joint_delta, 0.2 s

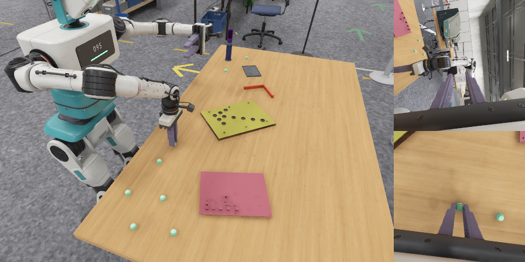R joints 99 6 -122 88 102 -59 76, 439 -4 26, 0 1 -100, 0 -100 -1, 19. L joints 43 70 -37 95 163 -73 10, 431 199 360, 0 -100 0, 0 0 100, 32. Torso joints 331. Base. Camera 824 -743 783, -27 72 -64, 94 35 0

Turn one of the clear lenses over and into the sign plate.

R544530522536531492490495 L496491511513488514514500 T497
